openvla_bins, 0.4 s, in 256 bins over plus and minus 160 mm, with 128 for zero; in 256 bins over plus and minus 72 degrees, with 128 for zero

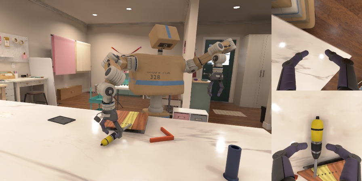R -115 221 794, 6 96 29, -80 -13 59, 46, tips 0 -32 130, 0 31 130. L 530 25 1097, -4 99 15, 96 0 28, 47, tips 0 32 146, 0 -32 147. Base. Camera 378, 4 -99 -16

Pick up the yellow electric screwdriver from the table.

128 138 130 128 128 128 93 128 128 128 128 128 128 128 128 128 128 128 128 94 128 128 128 128 128 128 128 128 128
